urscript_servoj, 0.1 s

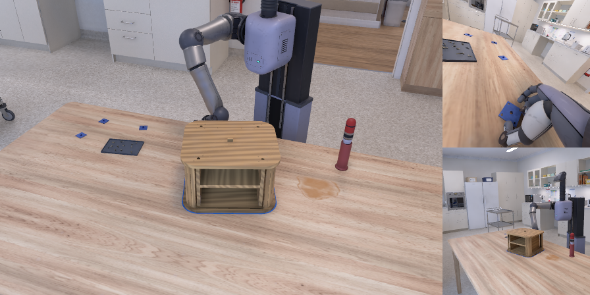R joints 97 -4 35 95 91 78 36, 419 -81 7, 42 -17 -89, -37 -93 0, 27, tips 13 12 91, 13 67 92, 5 36 62, -8 34 56. Torso joints 775. Base. Camera 1344 953 912, -61 -56 -56, -68 73 1
servoj([1.6991, -0.0689, 0.6037, 1.6617, 1.5806, 1.3663, 0.6353])
rq_move(170)
set_thumb([0.013, 0.012, 0.091])
set_index([0.013, 0.067, 0.092])
set_middle([0.005, 0.036, 0.062])
set_ring([-0.008, 0.034, 0.056])
set_torso([0.775])
set_base([0.000, 0.000, 0.0000])

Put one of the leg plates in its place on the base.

servoj([1.6775, -0.0702, 0.5922, 1.6346, 1.5695, 1.3560, 0.6253])
rq_move(169)
set_thumb([0.013, 0.011, 0.091])
set_base([0.000, 0.000, -0.0002])
